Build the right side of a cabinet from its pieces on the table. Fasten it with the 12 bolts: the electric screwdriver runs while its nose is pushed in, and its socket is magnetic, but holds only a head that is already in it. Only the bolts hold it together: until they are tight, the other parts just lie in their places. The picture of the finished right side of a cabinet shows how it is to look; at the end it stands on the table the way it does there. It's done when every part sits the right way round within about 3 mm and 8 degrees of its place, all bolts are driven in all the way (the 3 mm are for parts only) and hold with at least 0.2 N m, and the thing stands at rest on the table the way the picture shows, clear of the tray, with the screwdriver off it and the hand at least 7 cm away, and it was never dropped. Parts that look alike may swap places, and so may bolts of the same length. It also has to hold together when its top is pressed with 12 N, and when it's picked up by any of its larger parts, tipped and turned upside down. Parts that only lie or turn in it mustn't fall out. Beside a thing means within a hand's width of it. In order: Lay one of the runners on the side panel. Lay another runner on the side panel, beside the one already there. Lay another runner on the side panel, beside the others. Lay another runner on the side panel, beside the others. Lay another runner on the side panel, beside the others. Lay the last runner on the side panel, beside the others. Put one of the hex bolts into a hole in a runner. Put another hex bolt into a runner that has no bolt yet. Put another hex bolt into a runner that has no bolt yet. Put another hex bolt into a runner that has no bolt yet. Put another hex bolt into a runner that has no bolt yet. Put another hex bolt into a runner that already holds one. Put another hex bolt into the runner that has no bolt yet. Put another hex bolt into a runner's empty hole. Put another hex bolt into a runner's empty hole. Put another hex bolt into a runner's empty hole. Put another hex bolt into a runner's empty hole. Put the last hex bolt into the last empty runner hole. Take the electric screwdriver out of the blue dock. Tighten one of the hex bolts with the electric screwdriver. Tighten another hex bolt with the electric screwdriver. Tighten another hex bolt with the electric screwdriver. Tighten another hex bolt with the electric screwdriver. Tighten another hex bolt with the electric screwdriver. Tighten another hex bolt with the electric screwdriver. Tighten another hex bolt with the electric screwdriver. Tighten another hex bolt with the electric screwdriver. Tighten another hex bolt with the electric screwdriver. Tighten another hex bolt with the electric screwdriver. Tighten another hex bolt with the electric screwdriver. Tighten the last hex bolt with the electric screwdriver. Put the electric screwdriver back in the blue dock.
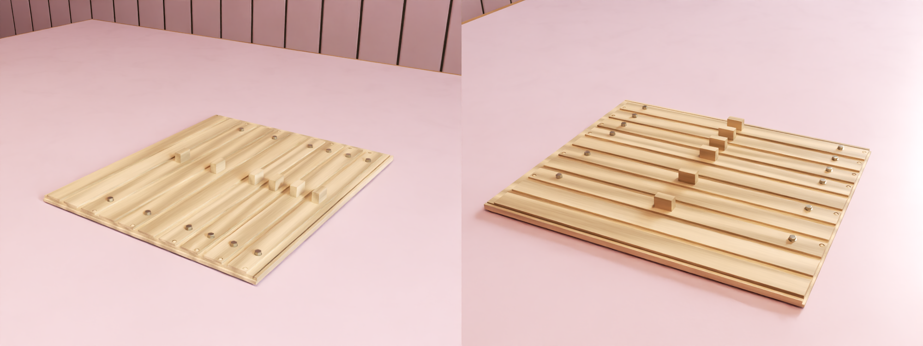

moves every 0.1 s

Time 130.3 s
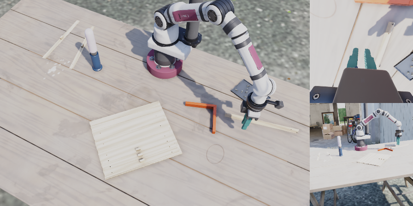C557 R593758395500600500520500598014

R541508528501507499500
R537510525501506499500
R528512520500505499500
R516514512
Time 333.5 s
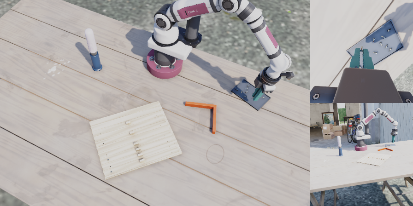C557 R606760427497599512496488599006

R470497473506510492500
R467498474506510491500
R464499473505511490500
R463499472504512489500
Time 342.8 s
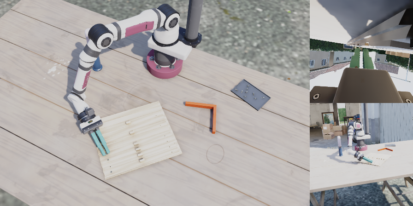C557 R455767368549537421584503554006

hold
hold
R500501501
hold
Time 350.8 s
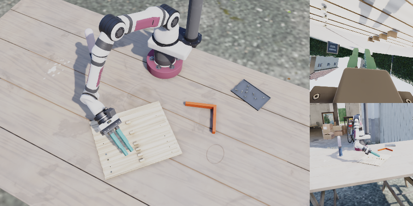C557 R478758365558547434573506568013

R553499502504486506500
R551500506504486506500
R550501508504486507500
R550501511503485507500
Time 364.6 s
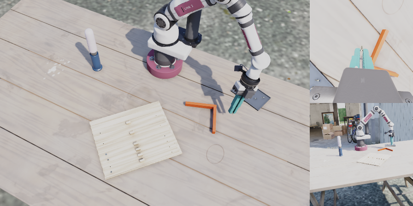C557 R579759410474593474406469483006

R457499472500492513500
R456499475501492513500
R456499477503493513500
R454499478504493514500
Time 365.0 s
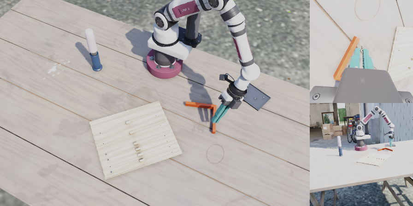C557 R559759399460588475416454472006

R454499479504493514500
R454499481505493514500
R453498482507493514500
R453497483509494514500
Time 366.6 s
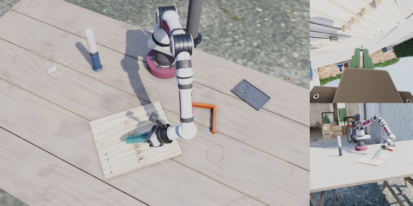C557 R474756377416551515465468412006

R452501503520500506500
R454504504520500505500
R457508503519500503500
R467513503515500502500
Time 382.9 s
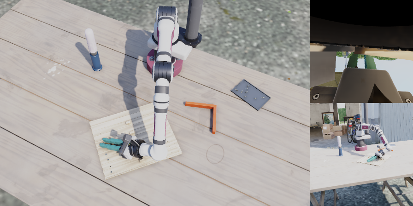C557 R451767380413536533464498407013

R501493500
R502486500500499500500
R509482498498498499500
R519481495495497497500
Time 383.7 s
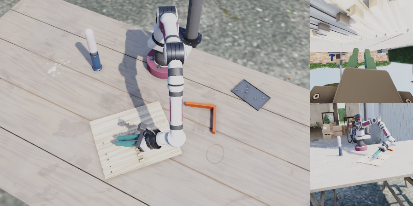C557 R469757376415550517473488404013

R551501493490495490500
R551502494491495489500
R551502498492495488500
R551502501492495488500
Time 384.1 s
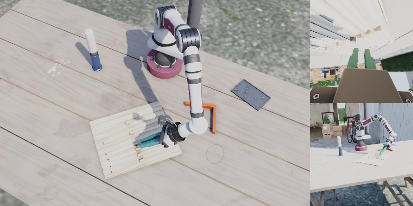C557 R492758374423564502479478405013

R550501504493496488500
R549500505494496488500
R550500507495496488500
R550502508496496488500
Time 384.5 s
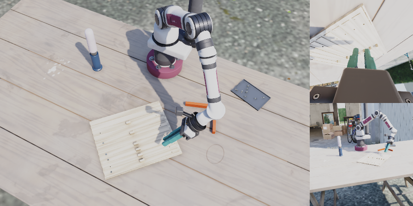C557 R514758377435575490482471406013

R550503509496497488500
R552502511497497487500
R551501513498497487500
R549501515498497487500
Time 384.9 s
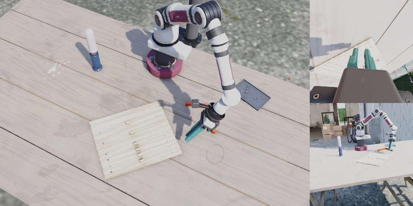C557 R536758382450585482481469407013

R548501517499497488500
R548500518500497488500
R547501519501497488500
R547501521501498487500
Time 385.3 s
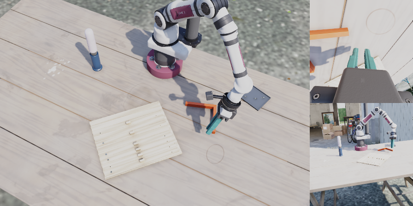C557 R556758390465591479481471406013

R546500523501498488500
R545499525502497488500
R545500527503497488500
R544500529504498489500
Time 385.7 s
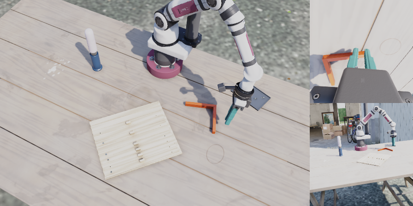C557 R573758399480596479480475405013

R542501531504498489500
R540503532504498489500
R538503534505498489500
R537503535506497490500
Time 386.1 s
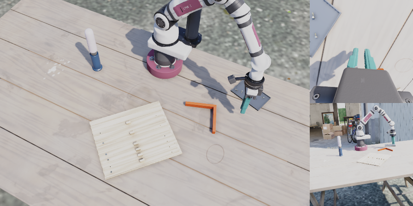C557 R593759415497599485479484403013

R535504536506497490500
R532506537507498490500
R527510534507498492500
R521514530506498493500
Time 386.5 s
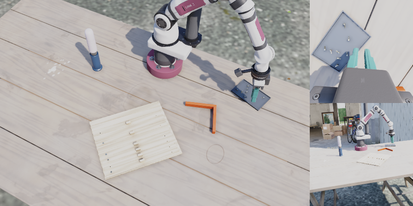C557 R607762430510599493481495402013

R513516520
R507517510502499497500
R503511504
R500504501
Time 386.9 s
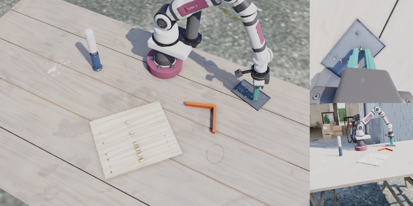C557 R610768436514599497483499402013

hold
hold
hold
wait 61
R500501500
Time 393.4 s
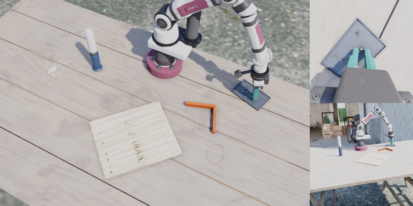C557 R610768436515599497483499401013

R500503500500501500500
R500505500
R500506501
R500505501
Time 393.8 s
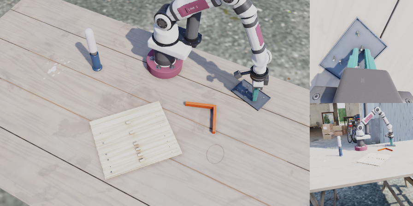C557 R610770436515599497482499402013

R500503500
hold
hold
R500500500500500500487
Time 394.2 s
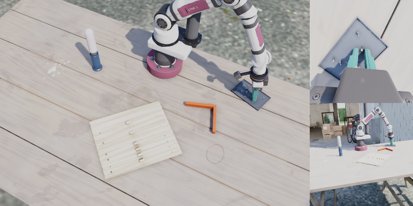C557 R610771436515599497482500402013

hold
hold
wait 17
R500497500
R500490499
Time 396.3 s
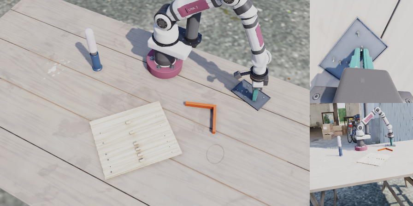C557 R610770436515599497482500402006

R497484495500501501500
R492482488498501503500
R483484481497501504500
R474487474496502506500
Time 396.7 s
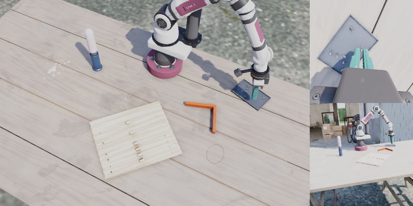C557 R608764433512599495481497402006

R467491468495502508500
R464494465494503509500
R462496465494503509500
R461497468495502510500
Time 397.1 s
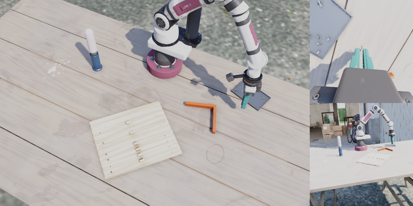C557 R591760417500599487478488403006

R460498472496503511500
R458498474496503511500
R457499477496503511500
R456499478497503511500
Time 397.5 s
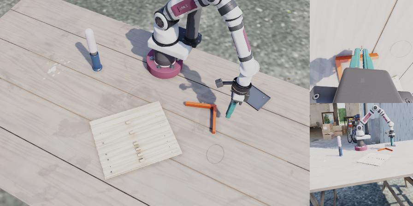C557 R575759407487598483477481405006

R455499479498502511500
R453499481498502511500
R453499483498503512500
R454498485499503512500
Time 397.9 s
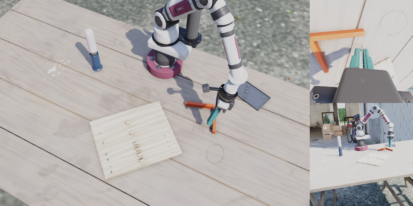C557 R556758398472594482477475406006

R454498486500503512500
R452499486501503512500
R451499487501504512500
R451498489502504513500
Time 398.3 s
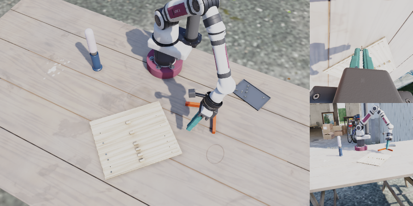C557 R532758391454588485476472407006

R451498490503504513500
R450499492503504512500
R451499493504503512500
R452499494505504513500
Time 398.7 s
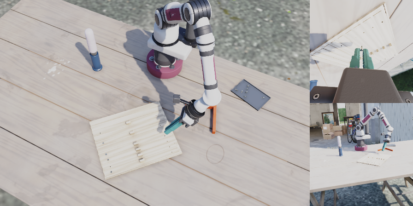C557 R513757388441580492475473407006

R452499495506505513500
R451499496506505512500
R451498498507504511500
R450497499508505511500
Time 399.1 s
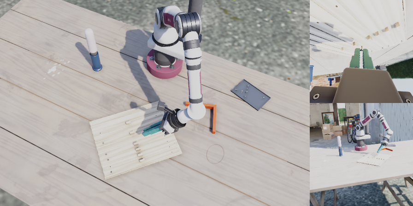C557 R489756386427568506472479406006

R450498500509505511500
R451499503510505511500
R453500506510506511500
R454501509510506510500
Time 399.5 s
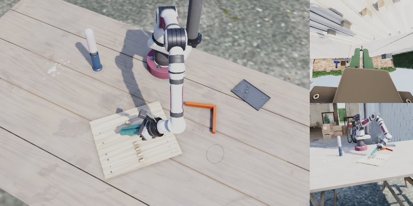C557 R470756386420556521467487407006

R455503510511506508500
R457507511511506508500
R465512510509505507500
R477516507506503504500
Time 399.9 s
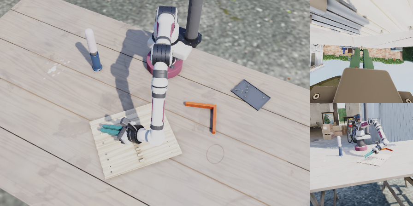C557 R451758391417542537458497409006

R488517504503501502500
R495513501
R499509500
R500507500
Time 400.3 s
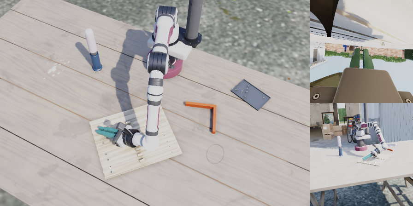C557 R447764392416537540456499410006

R500504500
R500502500
hold
hold
hold
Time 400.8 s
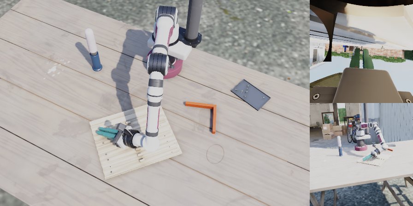C557 R447765392416538540457499410006

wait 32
R500501500
R500501500500501500500
R500501500
hold
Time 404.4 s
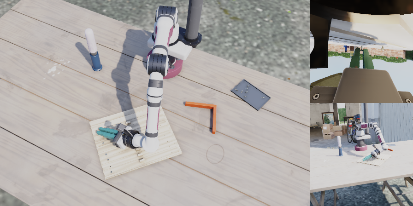C557 R447766392417538541456499410006

R500501499
hold
R499501500
R499501500
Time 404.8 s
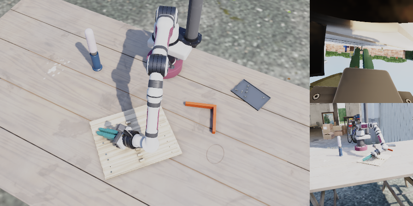C557 R446766392417538541456499410006

R500501500
hold
hold
hold
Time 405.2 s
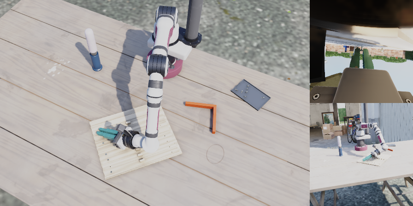C557 R447767392417538541456499410006

hold
hold
hold
hold
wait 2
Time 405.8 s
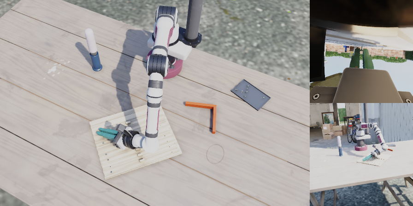C557 R447766392417538541456499410006

hold
R500501500
R500502500
R500502500
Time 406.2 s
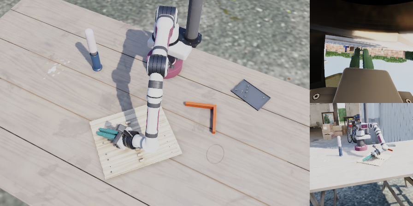C557 R447767392417538541456499410006

R500502500500500500515
R500501500500500500507
hold
hold
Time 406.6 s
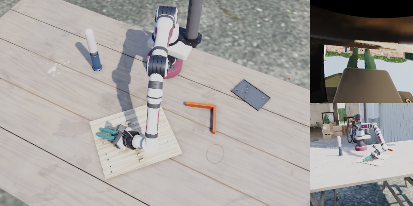C557 R447767392417538541456499410013

hold
hold
hold
hold
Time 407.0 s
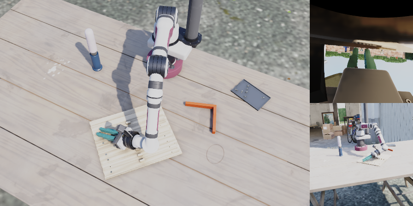C557 R447767392417538541456499410013

hold
hold
hold
hold
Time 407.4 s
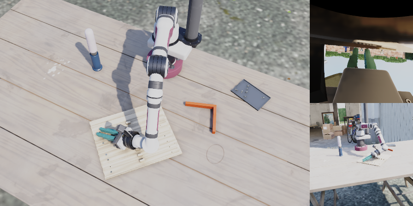C557 R447767392417538541456499410013

hold
hold
hold
hold
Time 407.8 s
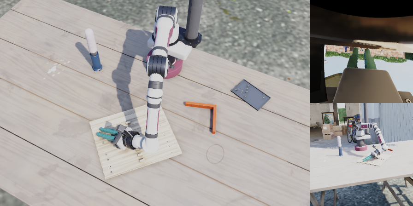C557 R447767392417538541456499410013

hold
hold
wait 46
R500499500
R500493500
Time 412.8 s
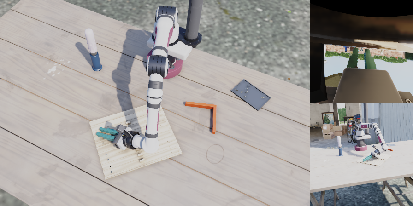C557 R447767392417538541456499410013

R501486500
R509482497497499499500
R520482493493497498500
R532486489490496497500
